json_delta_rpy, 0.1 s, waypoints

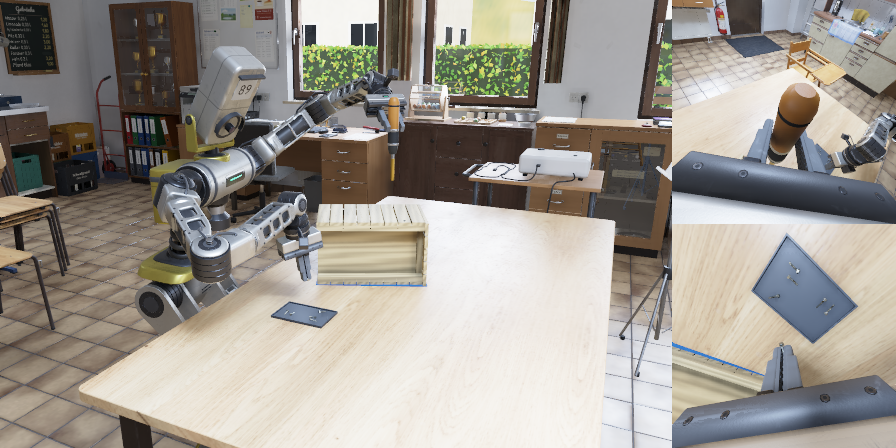R 364 -123 87, 10 16 -98, -71 -68 -18, 2. L 555 83 464, 44 -74 -51, -86 -51 0, 30. Base. Camera 846 -1460 662, -27 92 -29, 96 28 0

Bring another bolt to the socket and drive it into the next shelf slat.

{"right": {"position": {"x": 30.1, "y": 35.2, "z": 58.6}, "rotation": {"roll": 6.4, "pitch": -15.0, "yaw": 20.3}, "grip": 0.00}, "left": {"position": {"x": -0.2, "y": -0.3, "z": 0.1}, "rotation": {"roll": 0.4, "pitch": 0.6, "yaw": -0.4}, "grip": 0.00}, "base": {"forward": -0.1, "left": 0.1, "turn_left": 0.0}}
